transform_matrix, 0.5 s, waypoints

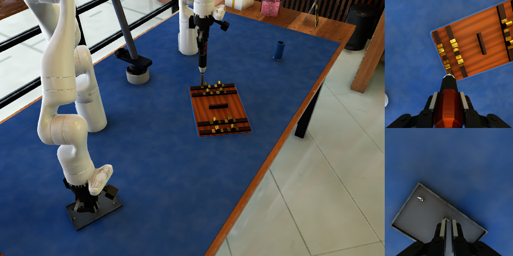R 348 -608 803, 0 0 -100, 27 -96 0, 7. L 288 90 967, 0 1 -100, 34 -94 -1, 30. Camera 875 -877 1617, -40 60 -70, 83 55 0
right matrix: 0.964 0.268 0.000 0.348 0.268 -0.963 -0.005 -0.608 -0.001 0.004 -1.000 0.803; gripper: 0.007
left matrix: 0.940 0.342 0.001 0.288 0.342 -0.940 0.008 0.090 0.004 -0.008 -1.000 0.967; gripper: 0.030

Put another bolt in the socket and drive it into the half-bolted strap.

right matrix: 0.638 0.770 0.002 0.346 0.770 -0.638 -0.005 -0.612 -0.003 0.004 -1.000 0.803; gripper: 0.009
left matrix: 0.940 0.342 0.001 0.288 0.342 -0.940 0.009 0.090 0.004 -0.008 -1.000 0.968; gripper: 0.000
